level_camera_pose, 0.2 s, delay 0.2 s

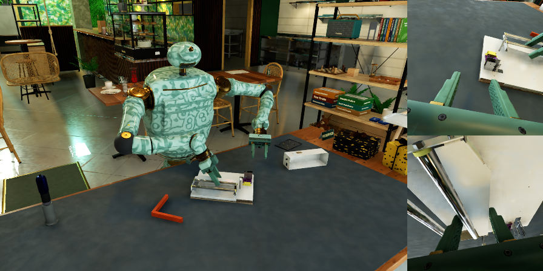R 61 690 1119, 48 87 -10, 17 1 99, 45. L 276 653 1287, -14 49 -86, -99 -1 16, 51. Base. Camera 1505, 0 39 92, 100 0 0
R515672530548587490517501599045 L569663572486549414401499516051 B500500500

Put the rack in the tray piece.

R515676530549587490517502599035 L569663572485549414401499516051
